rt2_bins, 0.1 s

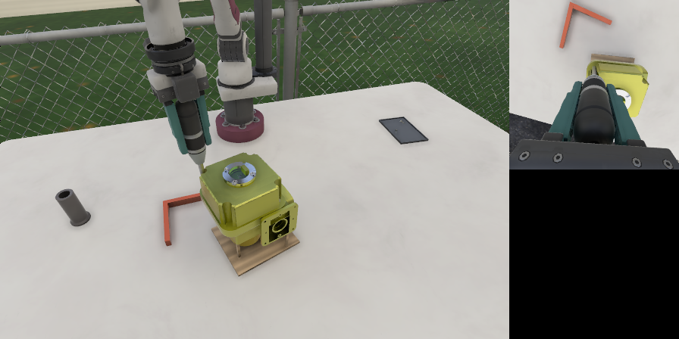R 426 -147 264, 2 4 -100, -31 95 3, 35. Camera 866 -125 561, -74 15 -65, 22 97 -4

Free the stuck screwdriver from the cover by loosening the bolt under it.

0 128 128 128 132 130 128 254
